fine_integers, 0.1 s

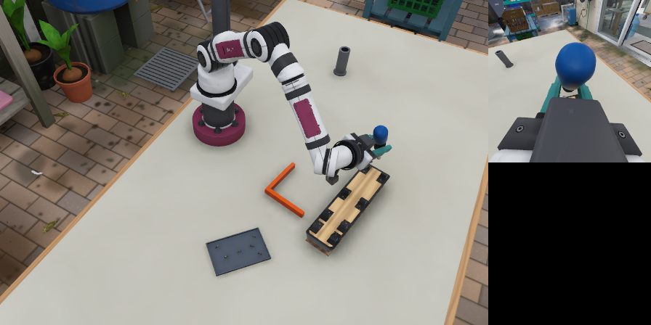R 495 -6 962, 34 85 -40, 89 -43 -16, 29. Camera 539 -804 1764, -31 55 -78, 87 49 1
49522,-594,96226,-18935,-10600,-10995,2929

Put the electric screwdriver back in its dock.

47446,3833,97694,-19167,-11123,-10138,0
